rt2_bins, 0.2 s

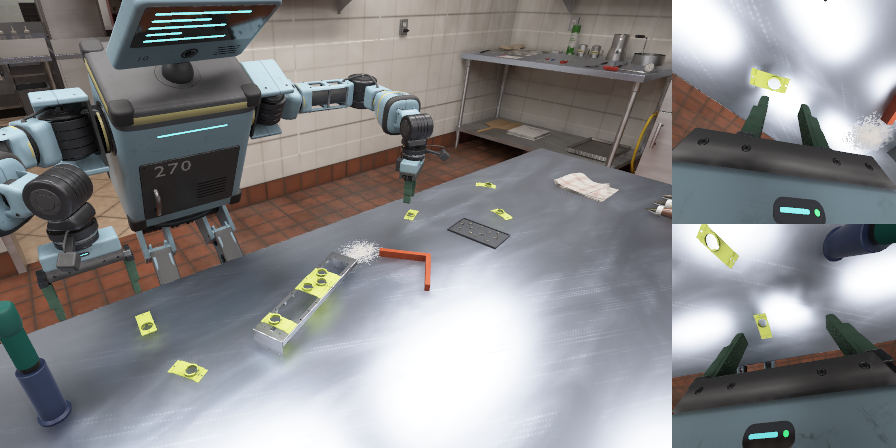R 448 -300 132, 0 0 -100, 0 -100 0, 110. L 400 532 79, 0 0 -100, 51 -86 0, 42. Base. Camera 1145 -293 601, -70 52 -49, 60 80 0

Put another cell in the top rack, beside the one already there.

0 128 128 128 128 128 128 0 125 138 112 127 128 120 158 128 128 128
